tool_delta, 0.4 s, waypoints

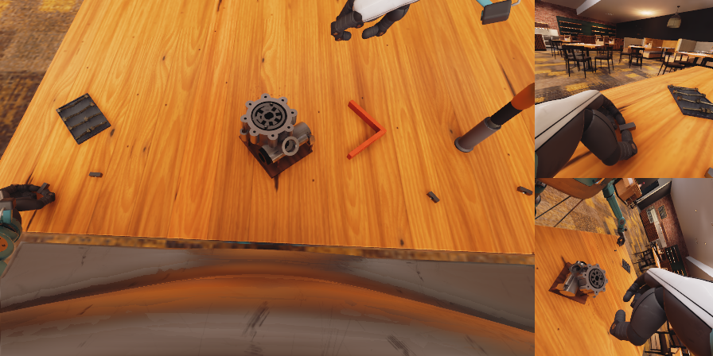R 151 309 404, -10 93 36, -98 -3 -19, 10, tips 17 30 107, 18 64 108, 7 44 74. L -554 595 228, 24 71 66, 94 0 -34, 5, tips 18 -32 106, 18 -61 108, 6 -43 74. Base. Head 3 66. Camera 593, 0 92 40, 100 0 0

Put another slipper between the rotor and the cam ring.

R500500500500500500499i500500500m500500500 L499500501500500500495t500497500i501508500m500500499
